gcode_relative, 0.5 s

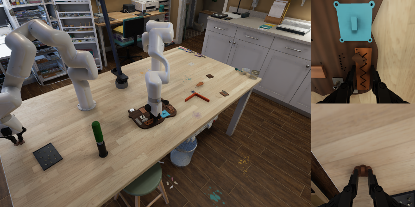R 125 -762 37, 0 0 -100, 28 96 0, 22. L 490 -79 43, -1 1 -100, 99 -11 -1, 31. Camera 1099 -630 826, -57 53 -63, 66 75 2

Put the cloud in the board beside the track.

T1 G91 G1 X0.8 Y-0.2 Z-5.7
T2 G91 G1 X0.0 Y0.0 Z0.0 A0.0 B0.0 C0.0 S20.1
